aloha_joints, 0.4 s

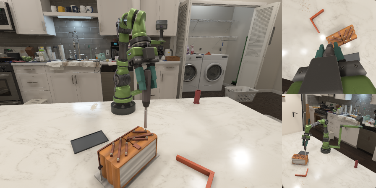R joints 9 8 -29 92 -10 73 -42, 378 -240 293, 32 -12 -94, -32 -95 1, 33. Camera 634 -599 417, -59 74 -33, 78 62 0
[0.155, 0.136, -0.507, 1.611, -0.168, 1.275, -0.734, 0.35]

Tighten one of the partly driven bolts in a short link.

[0.161, 0.143, -0.508, 1.620, -0.155, 1.267, -0.742, 0.24]
